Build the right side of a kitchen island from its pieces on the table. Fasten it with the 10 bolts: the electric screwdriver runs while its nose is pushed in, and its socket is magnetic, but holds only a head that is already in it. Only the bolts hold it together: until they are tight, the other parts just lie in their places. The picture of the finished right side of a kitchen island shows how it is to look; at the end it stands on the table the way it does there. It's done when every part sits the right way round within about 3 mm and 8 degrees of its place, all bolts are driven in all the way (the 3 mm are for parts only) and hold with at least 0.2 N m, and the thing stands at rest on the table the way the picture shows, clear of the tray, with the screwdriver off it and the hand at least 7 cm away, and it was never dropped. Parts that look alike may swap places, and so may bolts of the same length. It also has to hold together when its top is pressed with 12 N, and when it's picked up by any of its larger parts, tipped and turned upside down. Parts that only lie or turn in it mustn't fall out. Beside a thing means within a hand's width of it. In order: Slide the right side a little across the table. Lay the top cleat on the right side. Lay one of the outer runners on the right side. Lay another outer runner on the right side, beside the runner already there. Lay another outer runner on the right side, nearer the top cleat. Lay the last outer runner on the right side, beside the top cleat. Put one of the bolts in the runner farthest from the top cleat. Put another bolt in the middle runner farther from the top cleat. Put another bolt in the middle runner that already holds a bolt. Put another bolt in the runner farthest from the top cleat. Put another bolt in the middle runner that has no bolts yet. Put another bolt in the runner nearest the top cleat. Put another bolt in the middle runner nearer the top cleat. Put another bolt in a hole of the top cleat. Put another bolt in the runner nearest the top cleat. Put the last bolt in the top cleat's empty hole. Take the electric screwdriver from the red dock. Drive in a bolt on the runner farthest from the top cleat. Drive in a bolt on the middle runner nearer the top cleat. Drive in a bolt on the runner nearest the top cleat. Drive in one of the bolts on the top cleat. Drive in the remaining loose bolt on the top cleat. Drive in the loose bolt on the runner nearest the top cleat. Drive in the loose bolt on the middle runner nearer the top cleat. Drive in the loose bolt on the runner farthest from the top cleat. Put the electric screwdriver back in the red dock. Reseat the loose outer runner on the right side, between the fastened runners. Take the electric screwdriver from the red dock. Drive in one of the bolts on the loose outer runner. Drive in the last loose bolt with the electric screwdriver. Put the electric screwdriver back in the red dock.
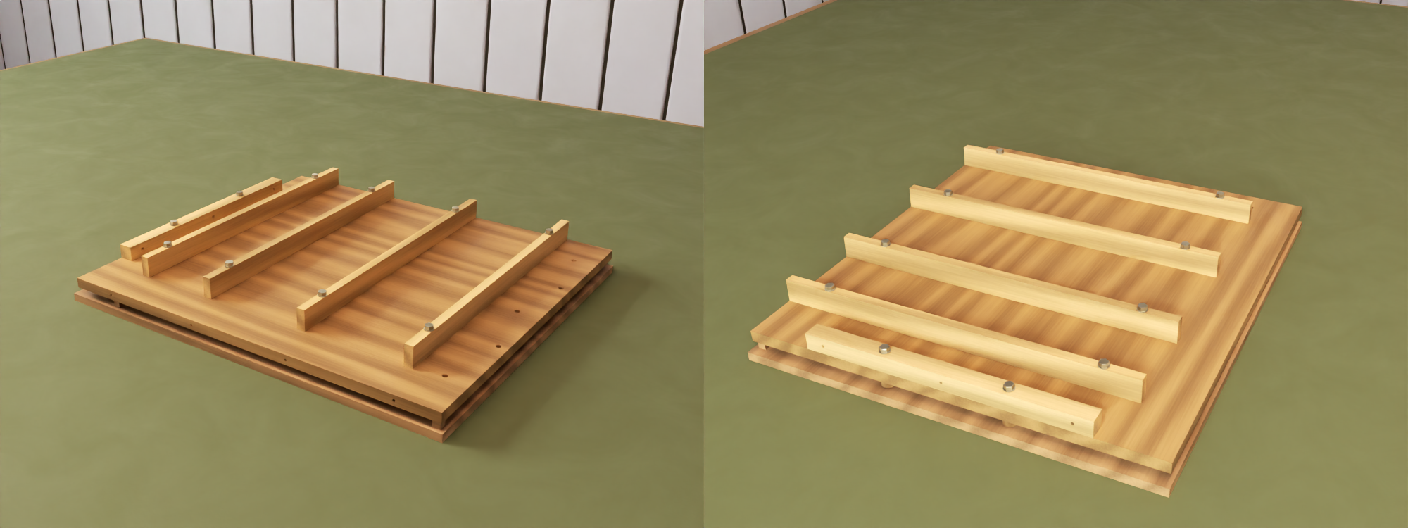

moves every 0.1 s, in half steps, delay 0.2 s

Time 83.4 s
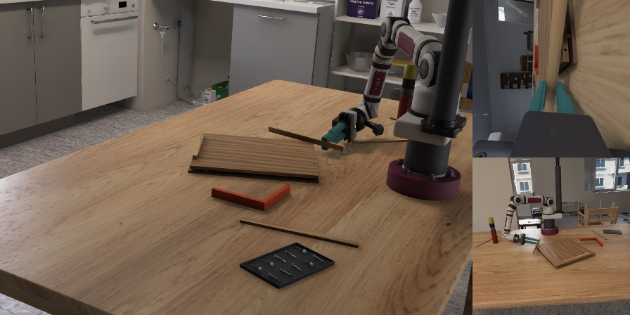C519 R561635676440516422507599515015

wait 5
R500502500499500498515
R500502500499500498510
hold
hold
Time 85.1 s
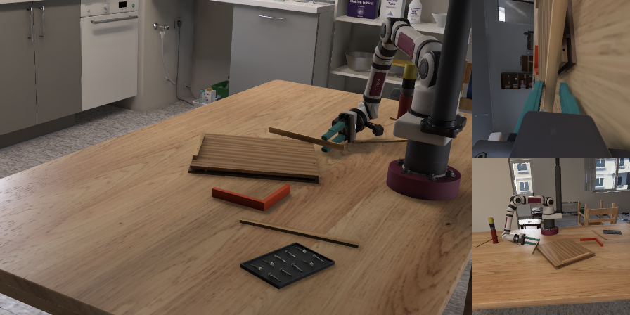C519 R561635676440516422508599514025

hold
hold
hold
hold
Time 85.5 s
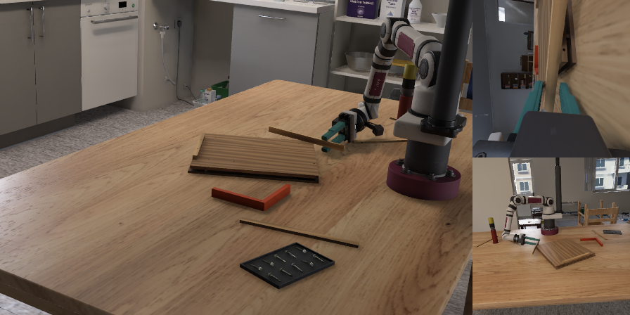C519 R561635677440516422508599514025

hold
R500500500500500500503
R504500502
R505500504
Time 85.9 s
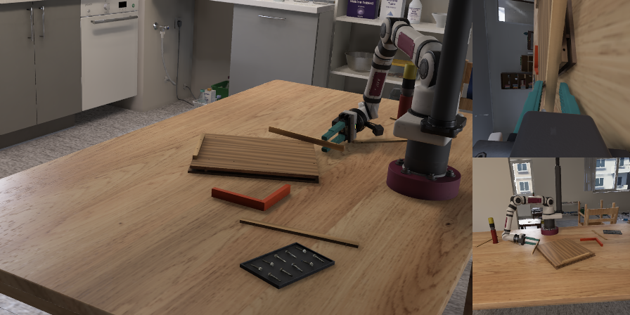C519 R561635676440516422508599514025

R505500508500500500495
R507498512
R510490513
R510482513500500500505
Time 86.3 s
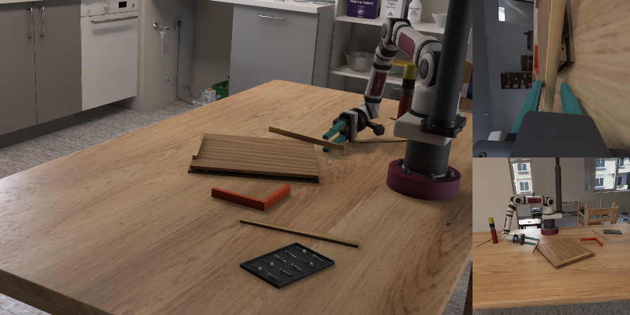C519 R562635678440516422508599514028

R509474511501498497500
R507470507502494492500
R504474500504488483500
R502482496509484476500
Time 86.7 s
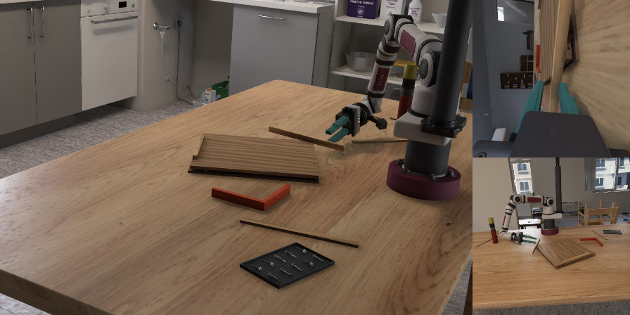C519 R564631680441519421510598516023

R501492494512480467500
R499500494517476459500
R497504492524476455500
R499506494530478453500
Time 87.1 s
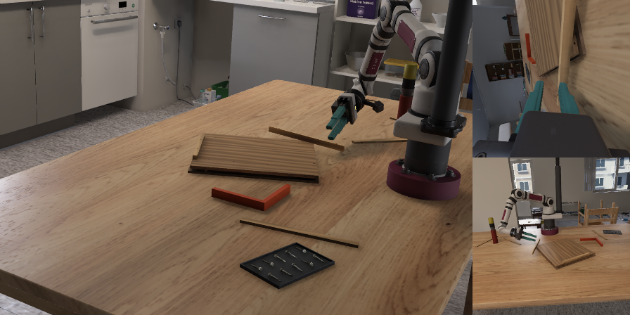C519 R566629679459537417529592527023

R498506497537480453500
R496506500542484458500
R495504503548488463500
R493504504551490468500
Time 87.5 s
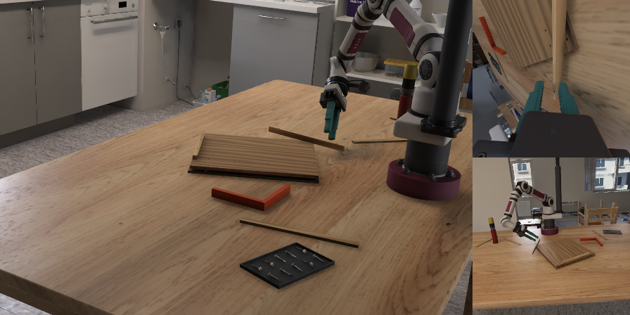C519 R567632679488567426551568553023

R492502505555494475500
R488500507559498485500
R486500508560502494500
R484498508556502503500
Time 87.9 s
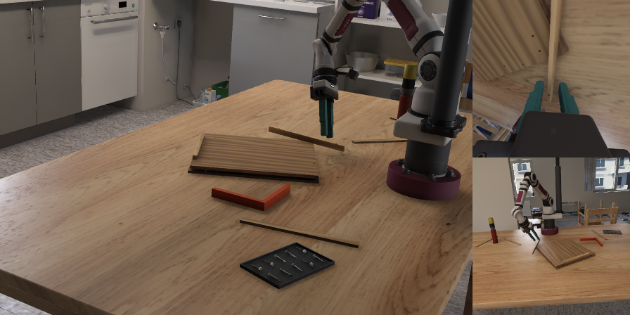C519 R566633681505591458557532575023

R483496506547502508500
R483494503535504511500
R487494501523502511500
R491496501514500508500
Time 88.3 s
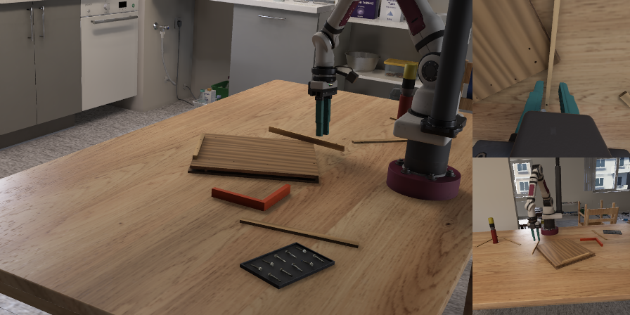C519 R562633684500600491558507581023

hold
hold
hold
hold
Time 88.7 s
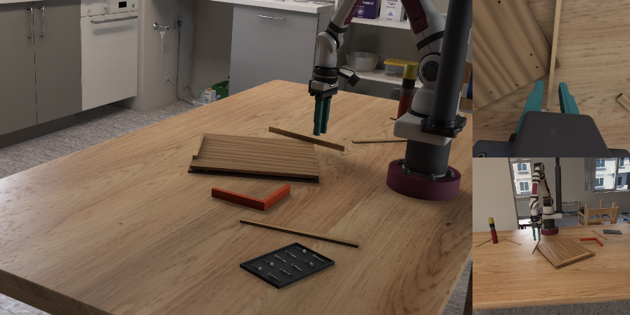C519 R561632685497600497558504581023

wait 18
R500506500
R500514500
R500522500
R499526498
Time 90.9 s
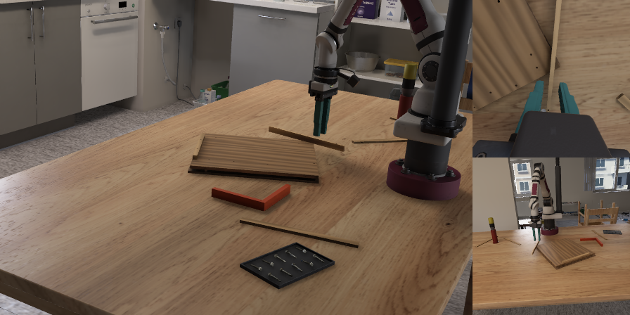C519 R561633685497600497558504581023

R497524499
R500518500
hold
R500502500
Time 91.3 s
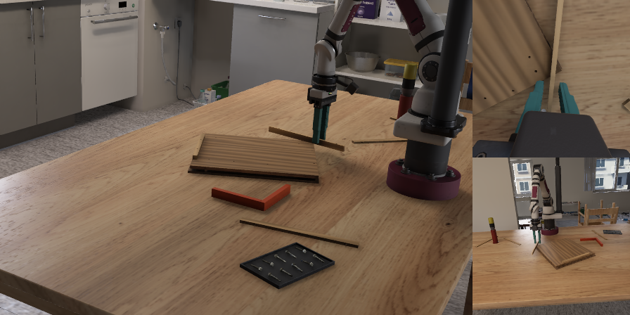C519 R561638685497600497558504581023

hold
hold
hold
R500500500500500500477
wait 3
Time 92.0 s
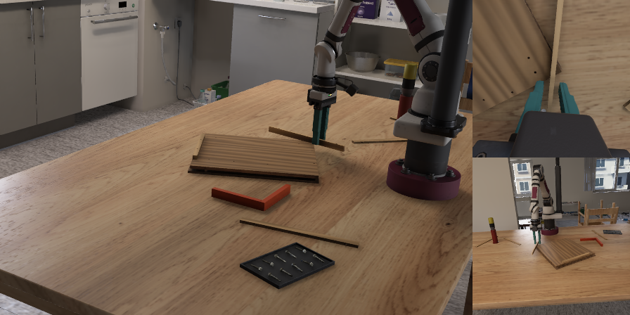C519 R561639685497600497558504581019

hold
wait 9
R500498500
R499494498500502500500
R495490489500510500500
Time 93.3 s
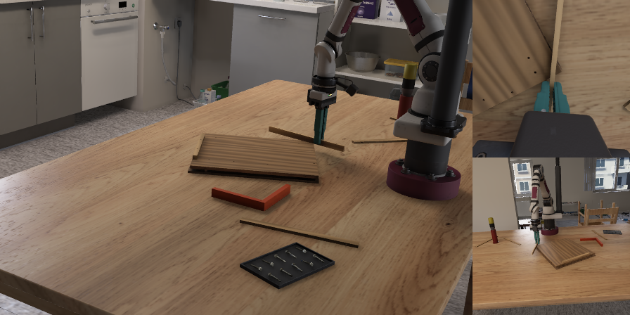C519 R561638685497600497558504581005

R489488479500518500500
R481488462498530501500
R475492448498544501500
R467496436498554501500
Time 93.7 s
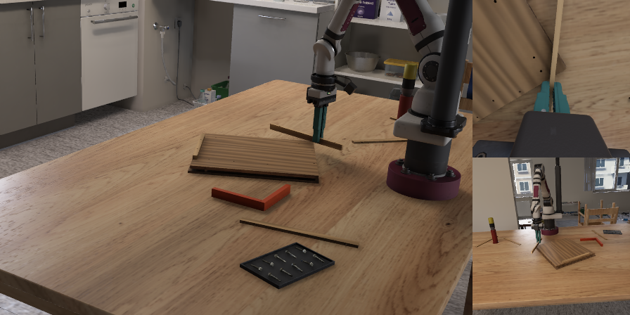C519 R559636680497600497568504573005

R464498426498562501500
R463498422498564501500
R465500421497564502500
R469502427497560502500
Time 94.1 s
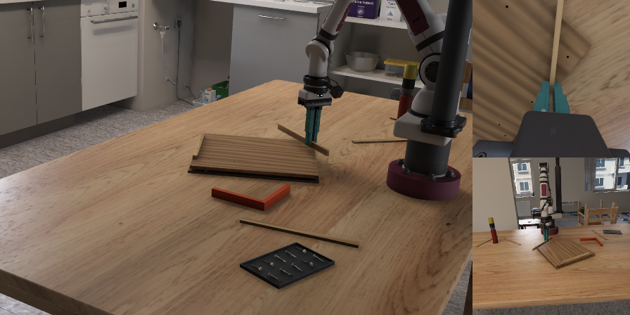C519 R553635666497600500592503539005

R474504436497552502500
R482506452497538502500
R488510470498526501500
R492510484498514501500
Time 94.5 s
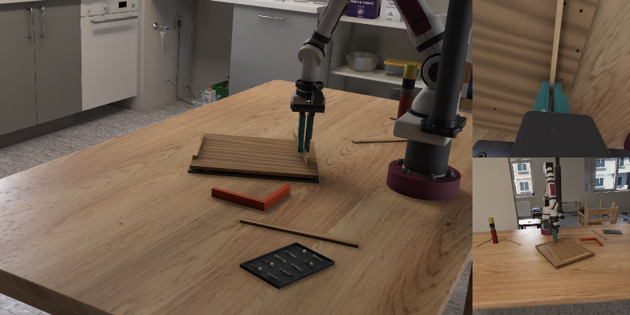C519 R548636653496600501600504503005

R496508493498506501500
hold
hold
hold
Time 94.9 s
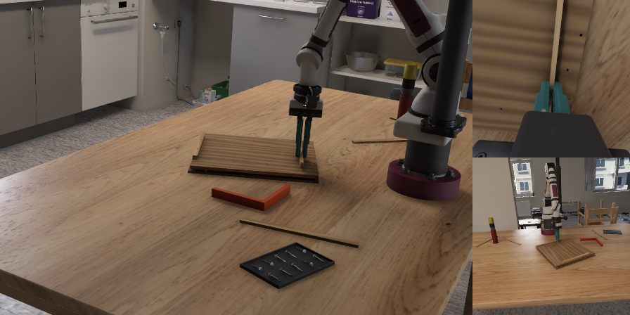C519 R547638650496600500600504497005

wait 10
R499502498
hold
R499504498
R500504500
hold
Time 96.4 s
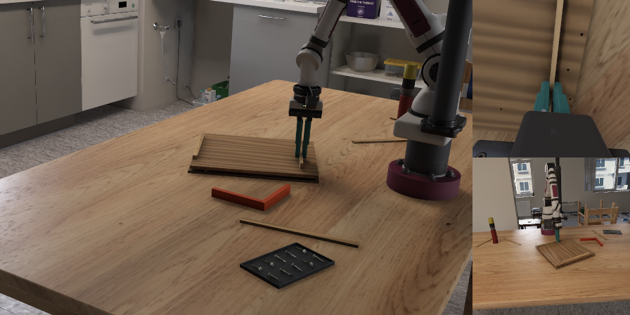C519 R547638650496600500600504497005

hold
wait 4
R500500500500500500514
R500500500500500500512
hold
